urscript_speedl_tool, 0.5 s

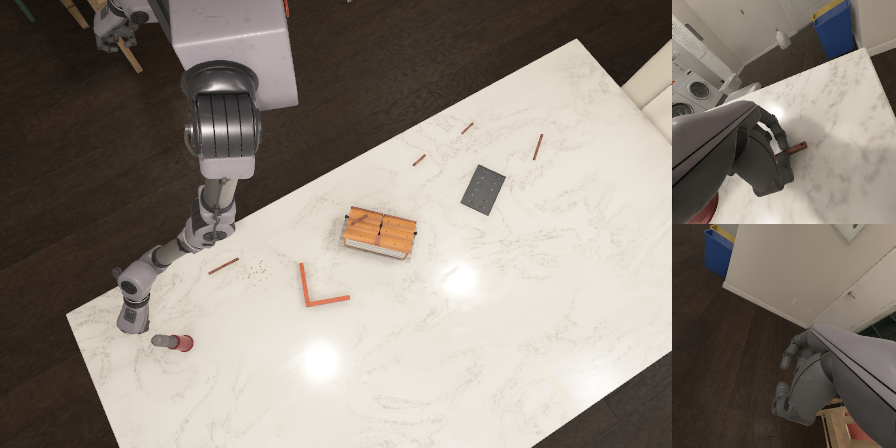R -613 1092 854, 0 100 1, -98 1 -17, 8, tips 15 30 108, 22 63 109, 5 44 74, -11 40 66, -27 38 60. L -582 1360 117, -1 100 0, 45 0 89, 0, tips 16 -38 107, 22 -55 108, 5 -45 63, -12 -43 56, -28 -40 51. Base. Camera 1358, 0 96 29, 100 0 0

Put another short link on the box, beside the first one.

speedl(in_tool([0.000, 0.000, 0.000, 0.00, 0.00, 0.00]), a=5) # right
rq_move(234) # right
set_thumb([0.000, 0.000, 0.000]) # right
set_index([0.000, 0.000, 0.000]) # right
set_middle([0.000, 0.000, 0.000]) # right
set_ring([0.000, 0.000, 0.000]) # right
set_little([0.000, 0.000, 0.000]) # right
speedl(in_tool([-0.019, 0.015, -0.062, 0.00, 0.00, -0.08]), a=5) # left
rq_move(255) # left
set_thumb([0.000, 0.003, 0.003]) # left
set_index([0.000, -0.003, 0.003]) # left
set_middle([0.000, 0.000, 0.000]) # left
set_ring([0.000, 0.000, 0.000]) # left
set_little([0.000, 0.000, 0.000]) # left
set_base([0.000, 0.000, 0.000])
